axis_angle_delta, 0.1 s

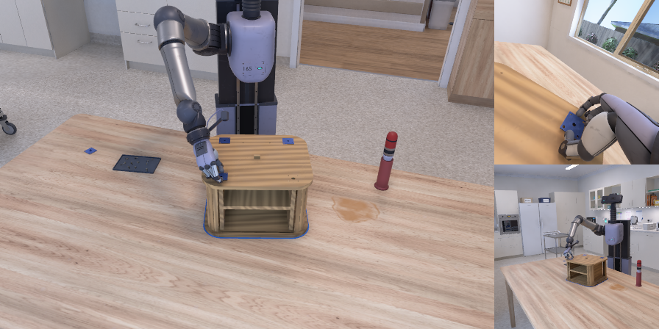R 629 -146 187, 5 45 -89, 99 -11 0, 18, tips 14 18 91, 15 60 91, 5 38 52, -8 36 47. Base. Camera 1640 -195 912, -82 10 -56, 11 99 1

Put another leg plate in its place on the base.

position: 0.1 0.0 -0.1; rotation: 0.05 0.03 1.00 1.3; gripper: 0.3; thumb: 0.0 0.7 -0.2; index: 0.1 -0.6 -0.2; middle: 0.0 0.0 0.0; ring: 0.0 -0.1 0.1
base: 0.0 0.0 0.0
